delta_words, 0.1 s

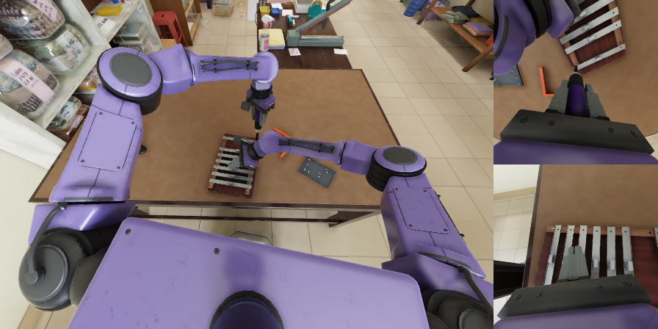R -62 627 337, -69 72 -5, -7 0 100, 1. L 48 499 479, 1 100 1, -69 0 72, 31. Base. Camera 700, 0 88 48, 100 0 0

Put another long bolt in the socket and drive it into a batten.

R right 0 open 4 L left 1 down 4 near 1 close 10 B500500500
